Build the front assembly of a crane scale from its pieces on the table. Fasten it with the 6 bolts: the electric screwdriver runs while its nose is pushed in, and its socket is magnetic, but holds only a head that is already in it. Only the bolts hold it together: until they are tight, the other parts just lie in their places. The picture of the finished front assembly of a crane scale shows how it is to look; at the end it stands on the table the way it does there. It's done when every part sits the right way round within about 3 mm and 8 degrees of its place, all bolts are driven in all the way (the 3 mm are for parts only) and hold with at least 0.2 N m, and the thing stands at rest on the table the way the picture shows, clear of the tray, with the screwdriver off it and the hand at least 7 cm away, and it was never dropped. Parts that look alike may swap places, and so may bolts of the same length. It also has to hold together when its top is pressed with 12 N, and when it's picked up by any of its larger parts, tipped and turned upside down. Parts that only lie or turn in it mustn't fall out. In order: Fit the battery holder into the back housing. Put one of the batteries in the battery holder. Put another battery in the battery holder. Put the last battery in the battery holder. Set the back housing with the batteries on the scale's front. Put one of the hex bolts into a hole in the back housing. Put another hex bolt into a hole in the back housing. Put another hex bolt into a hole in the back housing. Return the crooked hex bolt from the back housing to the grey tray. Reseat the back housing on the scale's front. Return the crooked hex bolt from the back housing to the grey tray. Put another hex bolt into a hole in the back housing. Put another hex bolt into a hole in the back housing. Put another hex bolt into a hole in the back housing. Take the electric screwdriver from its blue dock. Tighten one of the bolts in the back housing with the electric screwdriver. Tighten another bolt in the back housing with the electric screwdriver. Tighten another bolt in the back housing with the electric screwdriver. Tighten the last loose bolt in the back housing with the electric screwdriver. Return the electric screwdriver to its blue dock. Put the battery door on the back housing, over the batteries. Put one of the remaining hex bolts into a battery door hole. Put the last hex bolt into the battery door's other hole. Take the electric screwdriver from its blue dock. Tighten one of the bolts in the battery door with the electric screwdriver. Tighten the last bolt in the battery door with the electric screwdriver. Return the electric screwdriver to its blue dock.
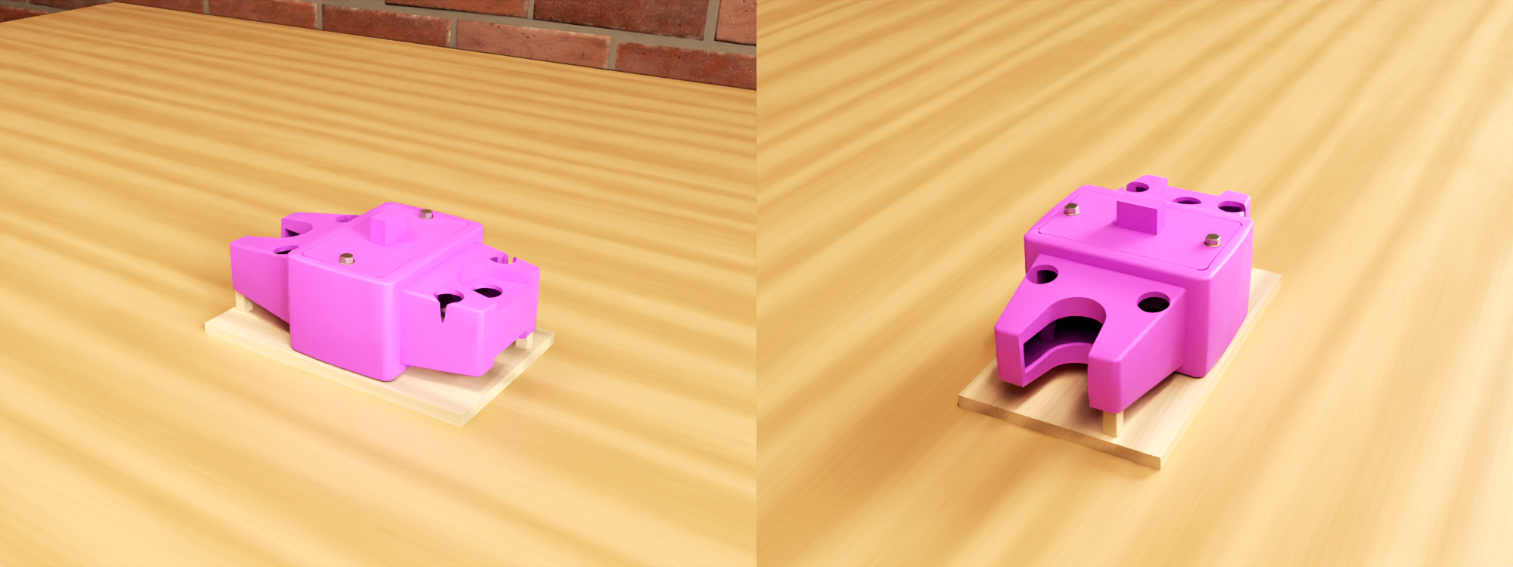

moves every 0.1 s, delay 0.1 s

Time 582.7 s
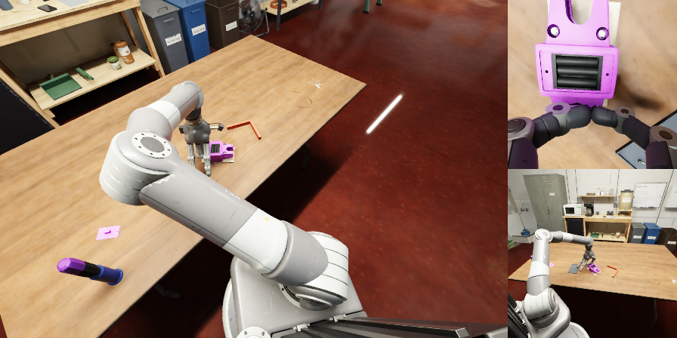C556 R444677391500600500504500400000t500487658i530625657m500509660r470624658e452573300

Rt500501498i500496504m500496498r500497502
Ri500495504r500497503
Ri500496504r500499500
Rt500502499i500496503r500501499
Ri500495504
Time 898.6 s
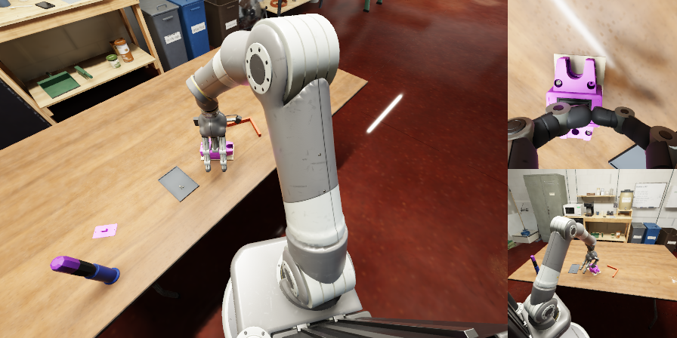C556 R461663390500600506502506400000t500487658i530617663m500508660r470618663e511539320

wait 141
R504501501502500500500
R510504503505500500500
R513506504507499501500r500503497
R512507504506499501500
R508508503504500500500
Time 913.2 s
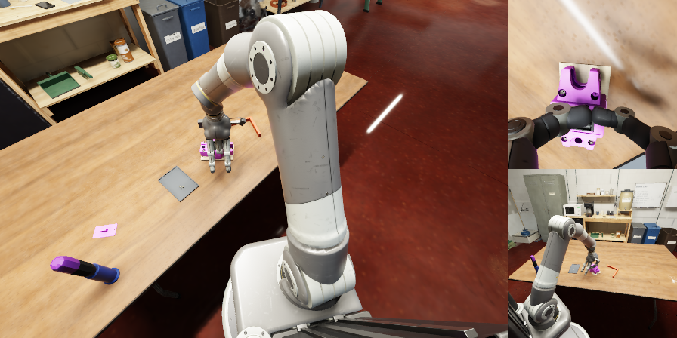C556 R465666392499599514503514401000t500487658i530617663m500508660r470616664e512537318

R504510501
R501510500501500500500
R500509500
R500506499
hold
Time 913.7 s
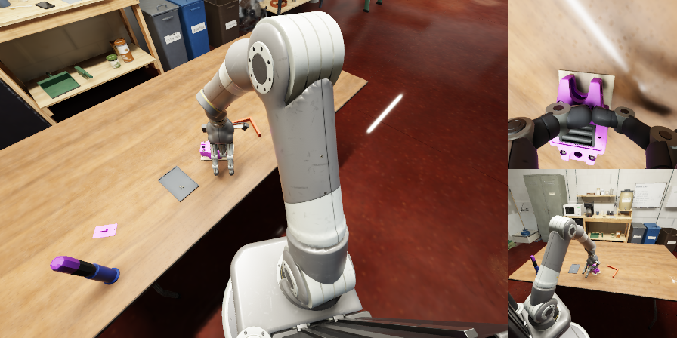C556 R467671392499599516502516401000t500487658i530617663m500508660r470615665e512539319

hold
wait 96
R500502500
R500504500
Re499504499
hold
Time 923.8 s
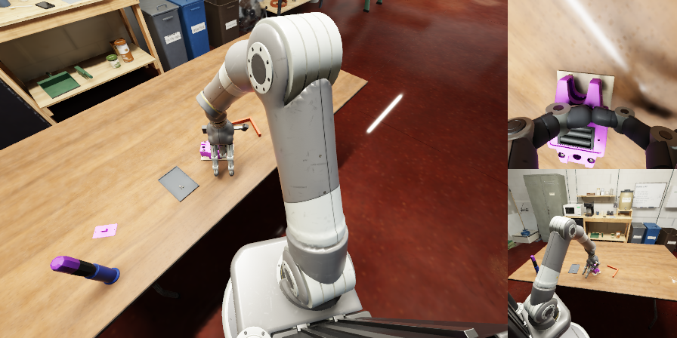C556 R467672392499599516502516401000t500487658i530617663m500508660r470615665e511539319

hold
hold
hold
hold
hold
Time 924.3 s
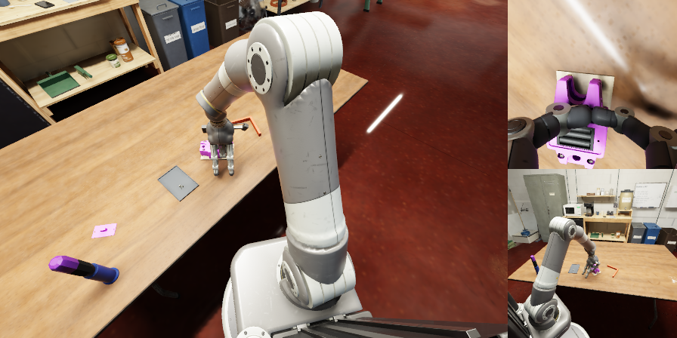C556 R467671392499599516502516401000t500488658i530617663m500508660r470615665e511538319

Rt500501499
hold
hold
Rr500503497
Rt500499500i500503498m500502500r500506495
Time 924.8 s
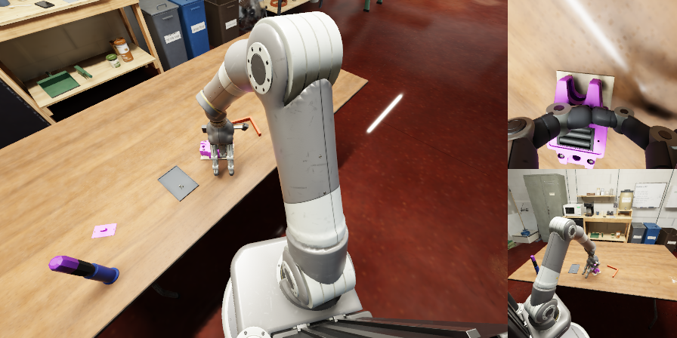C556 R467671392499599516502516401000t500488657i530617663m500508660r470615665e511538319

Rt500496500i500506495m500505500r500508493
Rt500495500i500506495m500507500
Rt500495500r500508493
Ri500503498
Rr500503497
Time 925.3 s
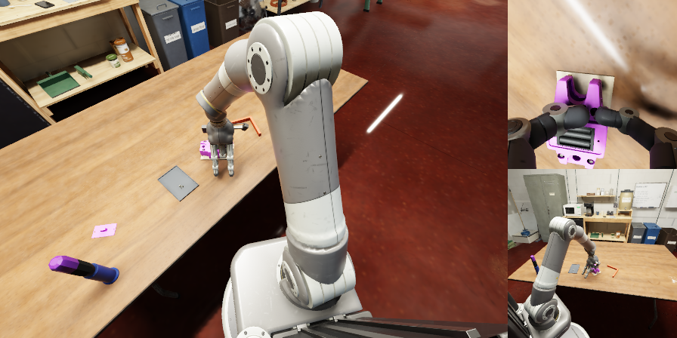C556 R467671392499599516502516401008t500483657i530624658m500515660r470620661e511538319

Rr500505496
R500499500t500495500m500505500
R499493500498501498500t500493501m500507500r500503497
R498488500496501496500i500502498r500504496
R495488501493500493500
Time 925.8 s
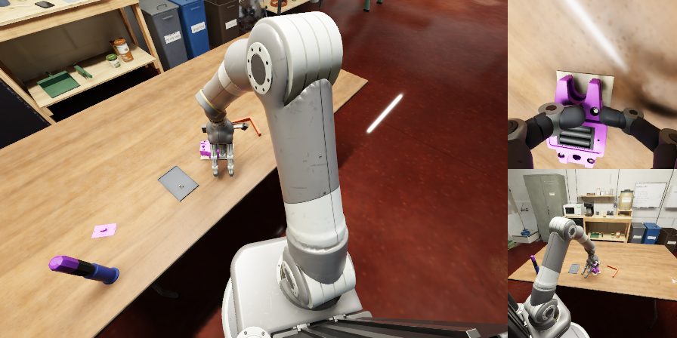C556 R466669392501599514502514401019t500478658i530623658m500520660r470621660e511539319

R494490501490501491500t500498500r500503497
R494493501491501492500r500503497
R496495501494500495500
Rr500503497
hold
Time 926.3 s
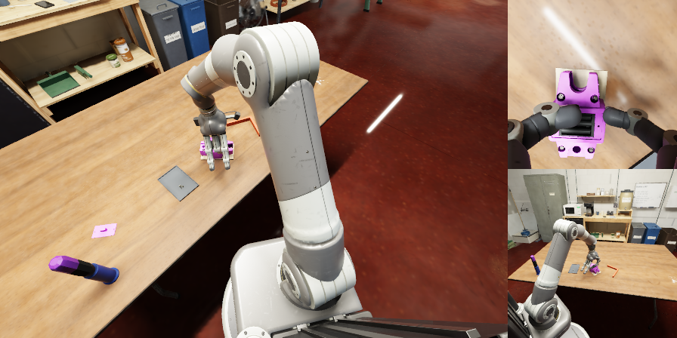C556 R464664392513599501502500400023t500476658i530623659m500522660r470620661e506543324

Rr500503497
Rr500503497
Rr500506494
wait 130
R498496496500500499500
R493490489
R487482481500501500500t500492500m500509500
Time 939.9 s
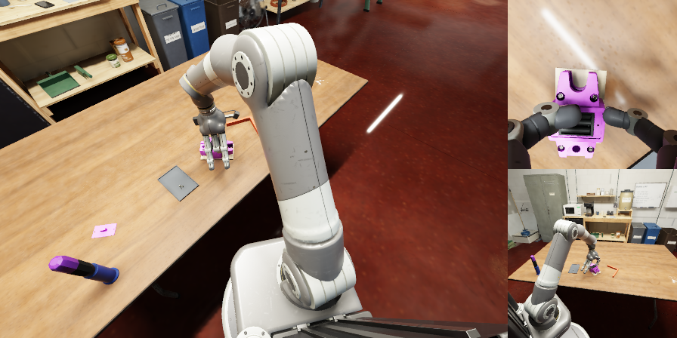C556 R463663390514599501502500400023t500475658i530623659m500522660r470619662e505542322

R483476474500503500500t500486504m500517507
R480474469500507501500t500483513m500519517
R478474466500512501500t500473517m500525516
R477476465499516501500t500471513m500526509
R477477466499518502500t500470506m500527502
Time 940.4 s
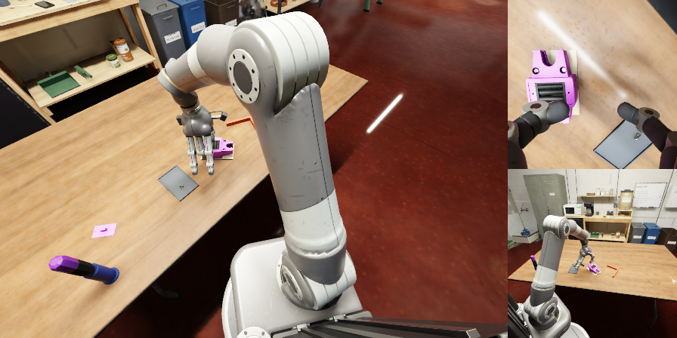C556 R453650374512599500488501401076t500451672i530623659m500550677r470619662e506535310

R477478466500518502500t500472501m500527500
R476478464500518502500t500471500m500523501
R476478464500518502500t500482501m500519500
R477477465500517501500t500492500
R478476466500517501500t500495499
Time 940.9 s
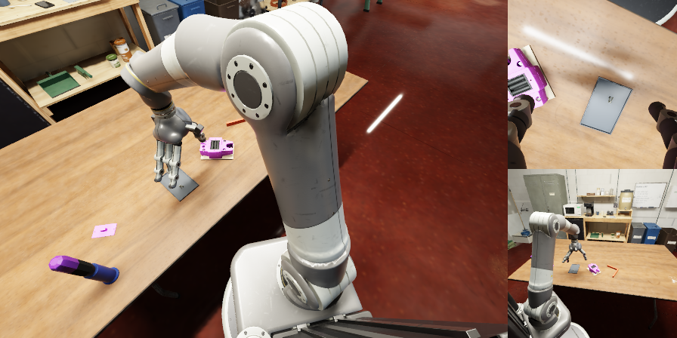C556 R440637355507600497454501411152t500411677i530623659m500589678r470619662e507530298

R477478467500518502500t500497499
R477479467501518502500t500497499
R477479466501517501500
R477480464500517501500
R476481465501518502500
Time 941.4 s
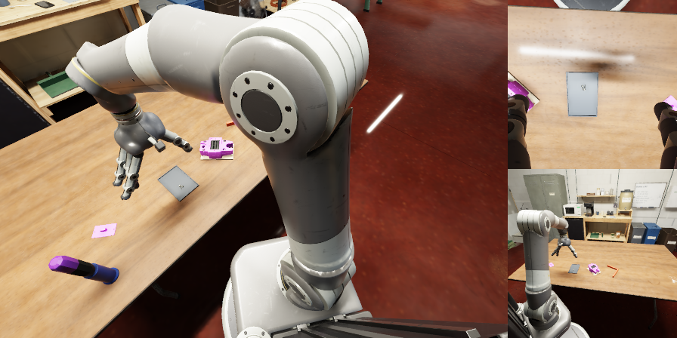C556 R428626338504600498429501430152t500407676i530623659m500591678r470619662e508528291

R475483464501518502500
R476486462501518501500
R476488462501518501500
R474489461501518501500
R474492460501518501500
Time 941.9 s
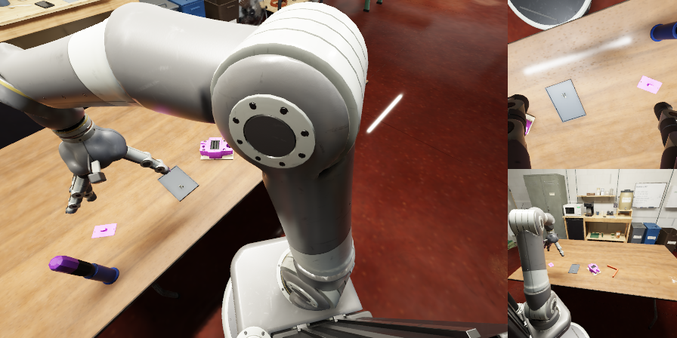C556 R413616316501600500407501463152t500407676i530623659m500591678r470619662e505528284

R473495460502518501500
R474496460502518501500
R474497458501518500500
R475498460501517500500
R476500462502516501500
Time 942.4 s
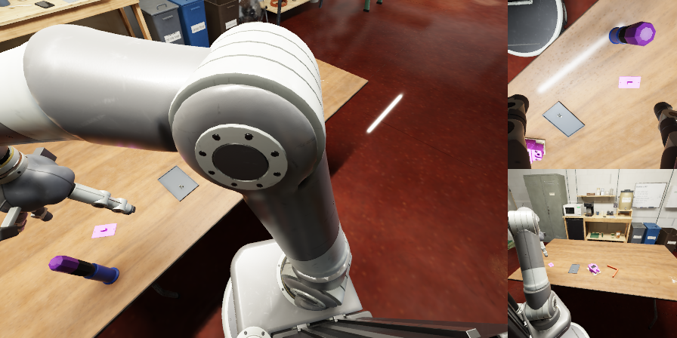C556 R399614293501600503400501498152t500407676i530623659m500591678r470619662e495531281

R479501465502515501500
R482501471501512500500
R486501479500509500500
R490501487500505501500
R495500494500502501500
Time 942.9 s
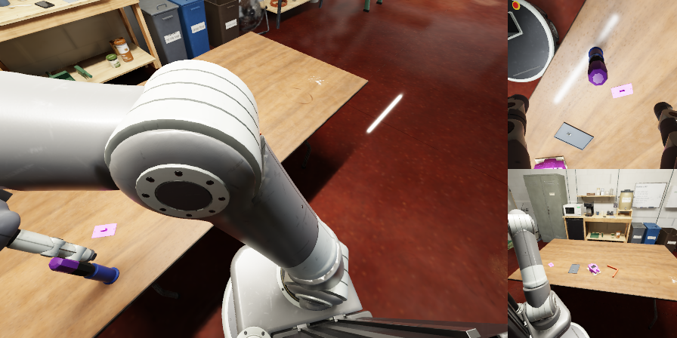C556 R389614277502600505402501522152t500407676i530623659m500591678r470619662e486534278

hold
hold
R501500500500500500500
hold
R500500500
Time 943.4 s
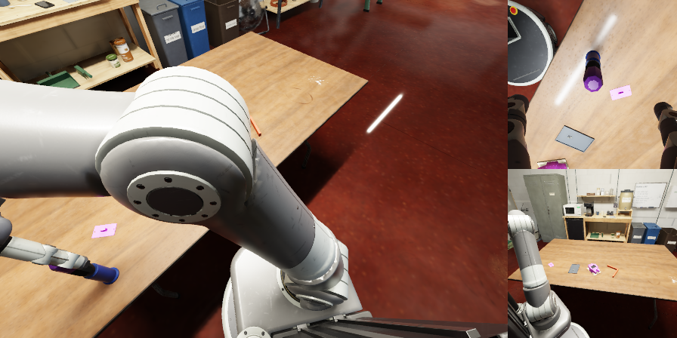C556 R388614276502600506403500523152t500407676i530623659m500591678r470619662e486535278

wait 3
Ri500500499
Ri500491507
Ri500484512
Ri500480513
Ri500485508
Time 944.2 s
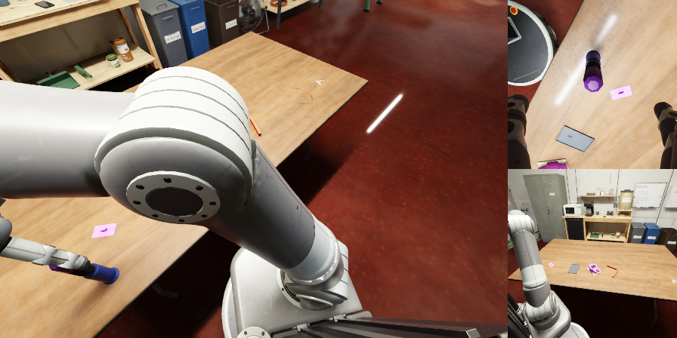C556 R388614276502600506403500523152t500407676i530607671m500591678r470619662e486535278

Ri500493503
hold
hold
hold
Ri500506496
Ri500506496
Ri500506496
Ri500506496
Ri500506496
Ri500506496
Ri500506496
Ri500506496
Ri500506496
Ri500506496
Ri500506496
Ri500506496
Ri500507496
hold
hold
hold
Ri500506496
Ri500506496
Ri500506496
Ri500506496
Ri500507496
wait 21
R500504500t500508500i500493498m500492500
